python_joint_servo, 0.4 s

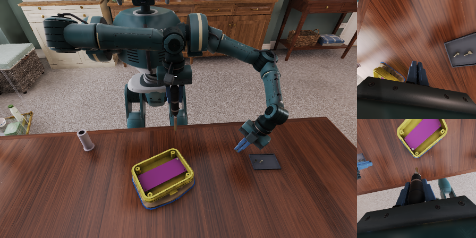R joints 113 0 -94 93 -67 85 91, 348 94 1047, -1 0 -100, 0 -100 0, 30. L joints 37 70 -49 91 101 -74 145, 421 355 826, 0 -46 -89, 70 63 -33, 3. Torso joints 381. Base. Camera 897 65 1462, -73 6 -68, 8 100 0
right.servo_j([1.968, -0.008, -1.647, 1.615, -1.169, 1.478, 1.589])
right.gripper.move(0.030)
left.servo_j([0.648, 1.218, -0.860, 1.581, 1.771, -1.286, 2.537])
left.gripper.move(0.003)
torso.move(0.381)
base.move(0.000, 0.000, 0.000)

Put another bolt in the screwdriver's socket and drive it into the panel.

right.servo_j([1.968, -0.008, -1.647, 1.614, -1.168, 1.479, 1.588])
right.gripper.move(0.000)
left.servo_j([0.500, 1.226, -0.822, 1.694, 2.082, -1.124, 2.150])
left.gripper.move(0.000)
